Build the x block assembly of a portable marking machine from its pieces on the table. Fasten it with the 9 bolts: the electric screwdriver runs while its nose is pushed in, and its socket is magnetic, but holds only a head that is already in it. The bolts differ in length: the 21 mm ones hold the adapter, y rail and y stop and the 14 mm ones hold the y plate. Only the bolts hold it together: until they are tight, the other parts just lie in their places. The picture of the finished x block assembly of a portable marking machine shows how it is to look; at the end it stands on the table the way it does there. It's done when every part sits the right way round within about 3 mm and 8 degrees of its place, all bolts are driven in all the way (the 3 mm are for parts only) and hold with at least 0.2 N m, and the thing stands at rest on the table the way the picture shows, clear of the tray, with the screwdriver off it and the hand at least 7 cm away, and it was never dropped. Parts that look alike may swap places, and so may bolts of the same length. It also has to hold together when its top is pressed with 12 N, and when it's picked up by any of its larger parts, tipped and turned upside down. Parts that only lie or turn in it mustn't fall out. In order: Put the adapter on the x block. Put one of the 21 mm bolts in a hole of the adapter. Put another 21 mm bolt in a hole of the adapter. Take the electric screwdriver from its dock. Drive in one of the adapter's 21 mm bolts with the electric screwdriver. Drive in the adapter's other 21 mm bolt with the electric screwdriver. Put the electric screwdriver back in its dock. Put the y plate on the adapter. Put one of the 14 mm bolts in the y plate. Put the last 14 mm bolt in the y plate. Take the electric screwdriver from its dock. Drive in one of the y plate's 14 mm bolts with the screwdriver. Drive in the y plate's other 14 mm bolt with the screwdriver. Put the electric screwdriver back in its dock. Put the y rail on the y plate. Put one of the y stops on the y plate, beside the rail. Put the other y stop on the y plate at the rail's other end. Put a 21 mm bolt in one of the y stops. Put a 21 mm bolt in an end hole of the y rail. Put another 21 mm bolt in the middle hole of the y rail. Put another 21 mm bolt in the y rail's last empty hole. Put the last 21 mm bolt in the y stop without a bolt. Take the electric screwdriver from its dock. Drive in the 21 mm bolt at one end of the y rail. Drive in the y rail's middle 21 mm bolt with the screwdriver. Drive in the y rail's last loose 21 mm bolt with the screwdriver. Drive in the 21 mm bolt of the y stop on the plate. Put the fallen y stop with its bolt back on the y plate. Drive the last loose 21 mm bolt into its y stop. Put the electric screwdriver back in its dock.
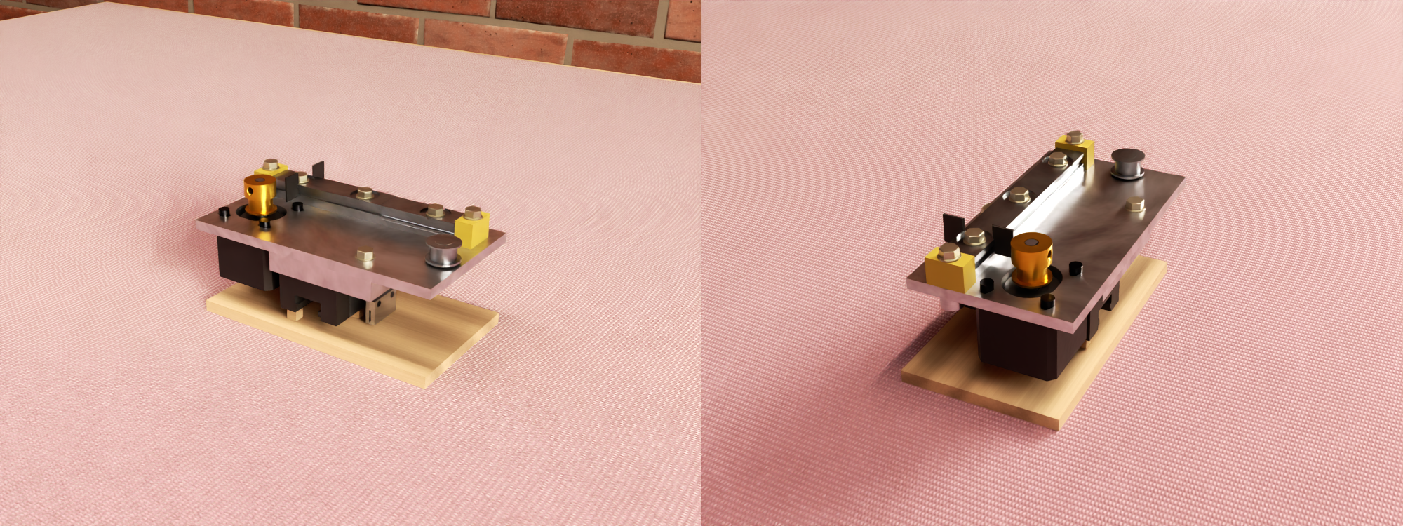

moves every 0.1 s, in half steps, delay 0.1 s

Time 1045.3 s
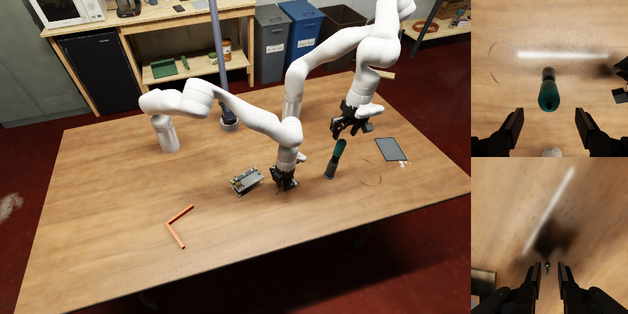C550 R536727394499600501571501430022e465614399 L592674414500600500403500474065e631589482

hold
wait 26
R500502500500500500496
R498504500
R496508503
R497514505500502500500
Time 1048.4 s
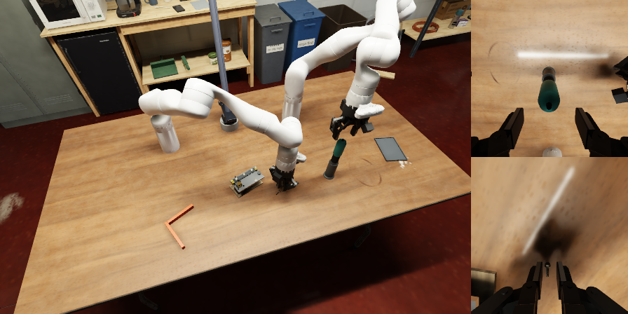C550 R536727395499600501571501430018e465614399 L592674414500600500403500475065e630589482

R499516504
R498516502
R498514500
R500512498
R500510498
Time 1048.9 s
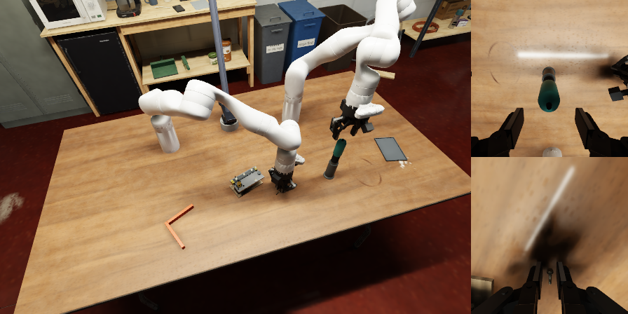C550 R535731395499600501571501429018e466615398 L592674414500600500403500475065e630589482

R502506498
R500506500
hold
hold
R500504500500500500482
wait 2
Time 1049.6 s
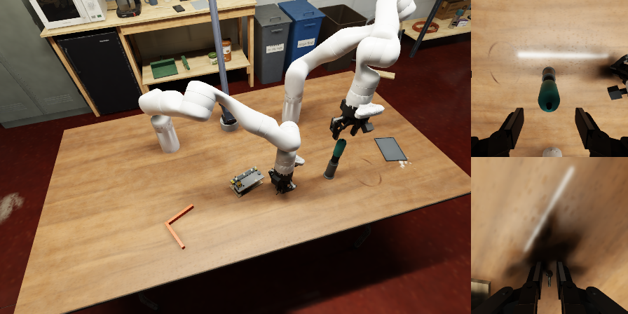C550 R535732395500600501571501429018e466616398 L592674414500600500403500475065e630589482

hold
hold
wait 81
R500500500
R500496500
R500486502
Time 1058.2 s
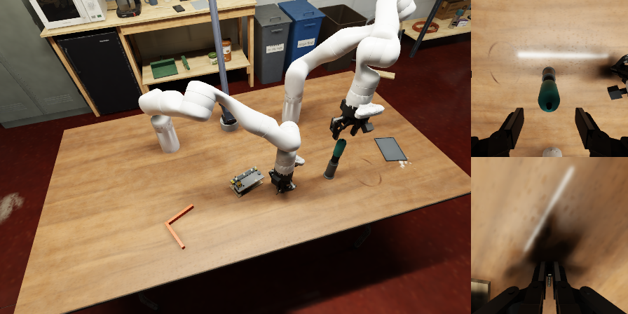C550 R535732395500600501571501429008e466616398 L592674414500600500403500475065e630589482

R496472503504500497500
R486460502508498490500
R470454501516496485500
R456452502524494475500
R444450504531492470500e352490423
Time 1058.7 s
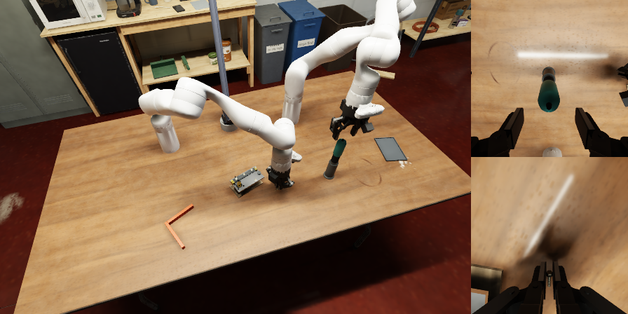C550 R532725396505600506572501431008e458611395 L592674414500600500403500475065e630589482

R433456502538492465500
R431458502544490462500
R429460501546490459500
R427460501547490459500
R423464502550488461500
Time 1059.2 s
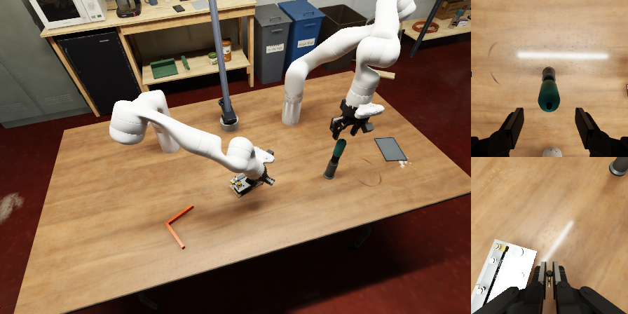C550 R516713396533586539577499437008e417616374 L592674414500600500403500475065e630589482

R421472504552488460500
R421478504554488460500
R424484506554488460500
R428490507551488464500
R436500505543488470500
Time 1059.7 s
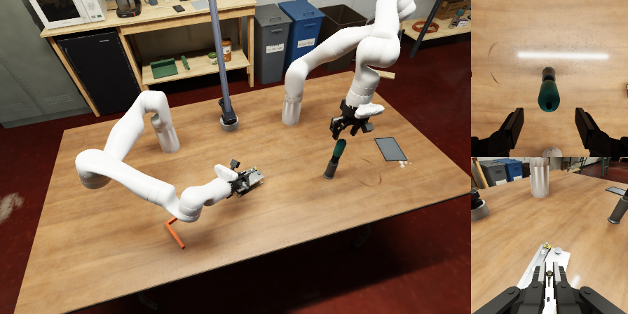C550 R496706397551545573582497444008e382653365 L592674414500600500403500475065e630589482

R446508504534490476500
R462516501523492484500
R478522502515494491500
R490522502
R498520502504498499500
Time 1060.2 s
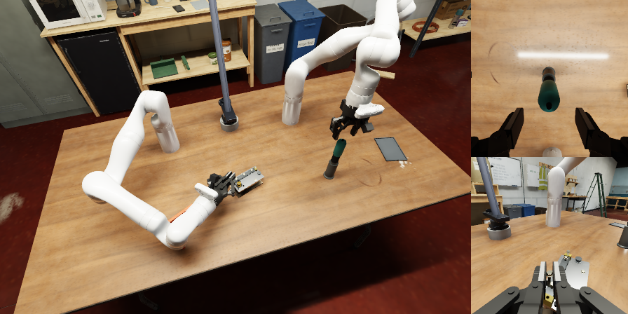C550 R484708397552514584585496448008e375678367 L592674414500600500403500475065e630589482

R502514500
R500510500
R500504500
hold
hold
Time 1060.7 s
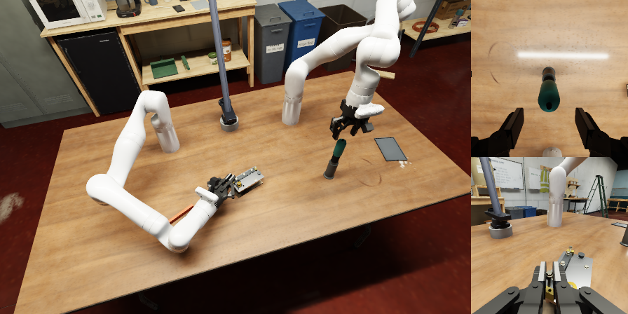C550 R483711397551513585586496449008e376681367 L592674414500600500403500475065e630589482

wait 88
R500502498
R500504498
R502506498498500500500
R502506498
R500504498
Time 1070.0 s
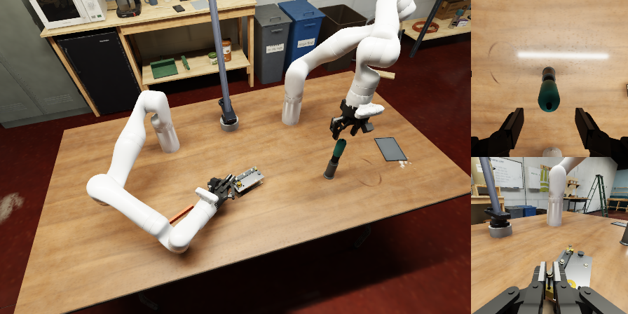C550 R484712397551513585586496449008e376681367 L592674414500600500403500475065e630589482

hold
R500502500
R500502500
hold
R500502500
R500502500
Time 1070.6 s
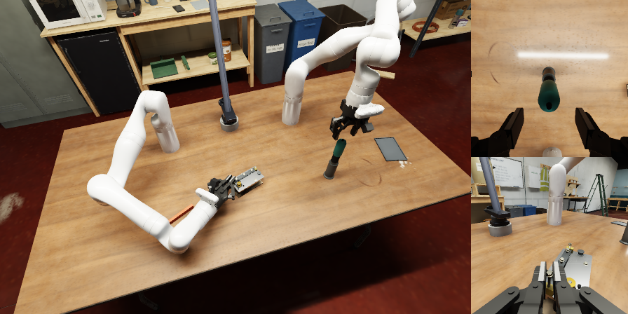C550 R483713396551513585586496449008e376681367 L592674414500600500403500475065e630589482

R500502500
R500502500
hold
R500502498
hold
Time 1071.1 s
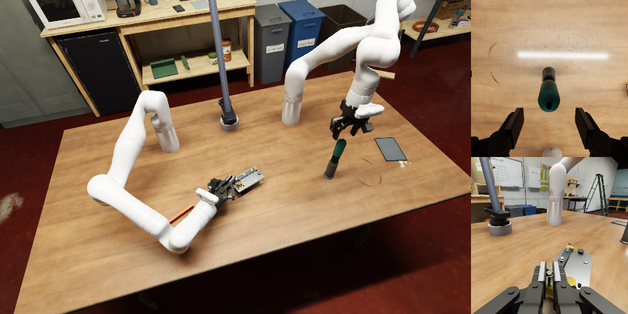C550 R483713396551513585586496449008e376681367 L592674414500600500403500475065e630589482

R498500498
R498500500
R498502502
R501502504
R501504504
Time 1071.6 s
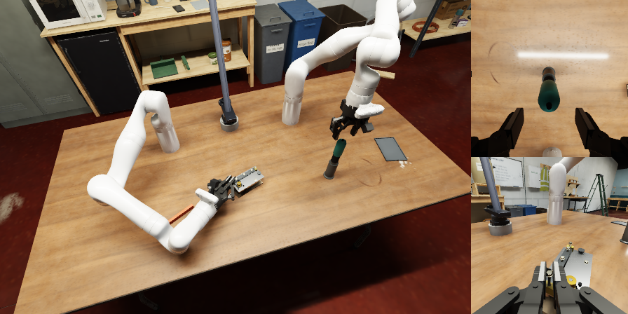C550 R483713396551513585586496449008e376681367 L592674414500600500403500475065e630589482

R500506502
R500508502
R502508500
R500510500
R500508500
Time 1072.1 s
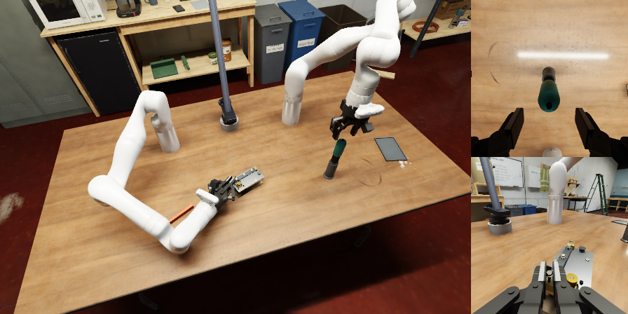C550 R483715397551513585586496449008e376682367 L592674414500600500403500475065e630589482

R498506498
hold
R498502502
hold
R501502504
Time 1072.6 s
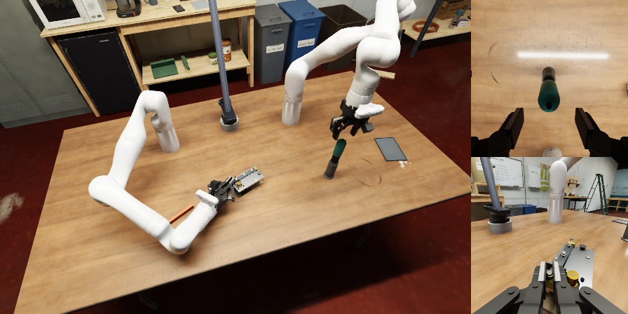C550 R483716397551513585586496449008e376683367 L592674414500600500403500475065e630589482

R502500500
hold
R502500498
hold
R500500498
hold
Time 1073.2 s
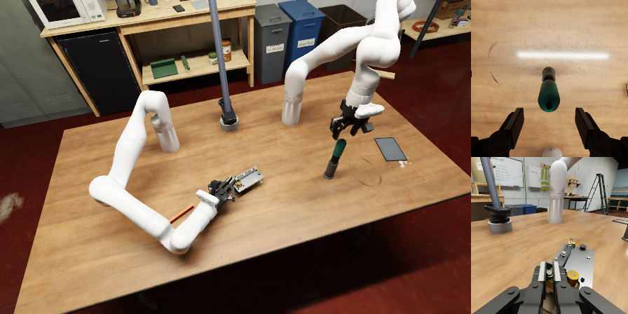C550 R483716397551513585586496449008e377683367 L592674414500600500403500475065e630589482

R498500498
hold
hold
hold
R500502500
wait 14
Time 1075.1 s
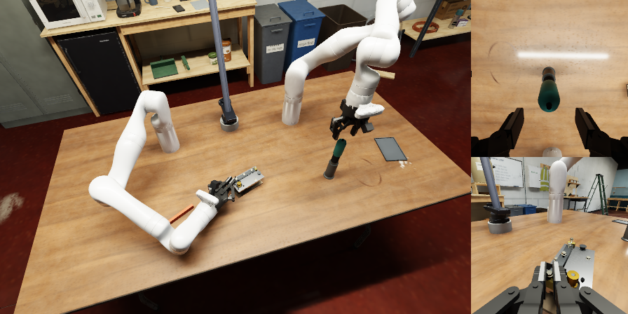C550 R483716397551513585586496449008e377683367 L592674414500600500403500475065e630589482

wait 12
R498500500
R500500500498500502514
R500500500500500502507
R500498500500500500500
hold
hold
R502500500
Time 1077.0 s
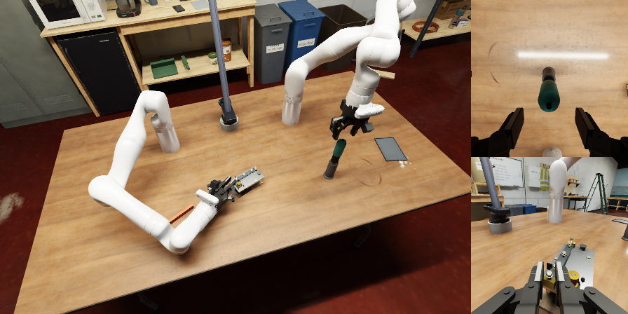C550 R483716397551514585586496449015e376683367 L592674414500600500403500475065e630589482

hold
R502498498
R499496496
R497492492
R492486489
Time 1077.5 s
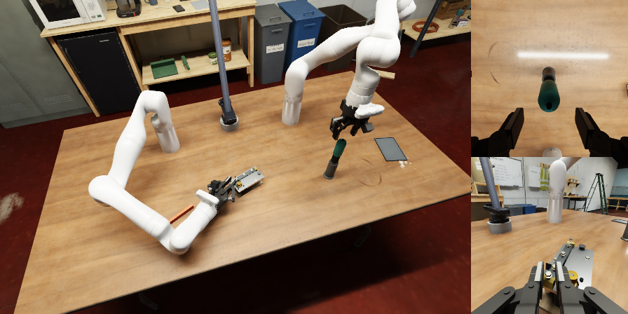C550 R483716397551514585586496449015e377683367 L592674414500600500403500475065e630589482

R487480482
R483476475
R483472471
R482468469
R486472476e500490498
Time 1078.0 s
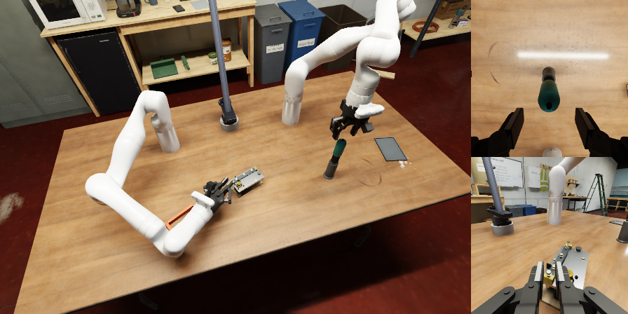C550 R480711391551514585586496449015e376679367 L592674414500600500403500475065e630589482

R489482484
R495492493
hold
hold
hold
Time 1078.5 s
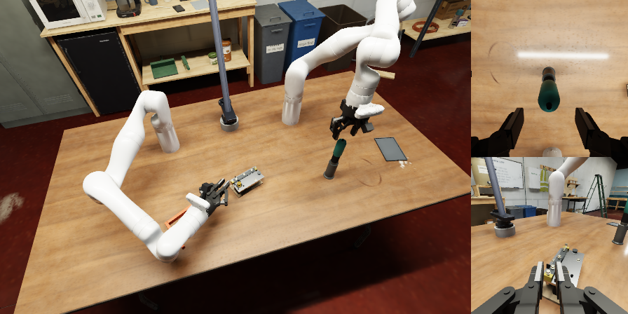C550 R477706387551514585586496449015e375677367 L592674414500600500403500475065e630589482

hold
hold
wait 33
L500506500
L500512500
L500520500
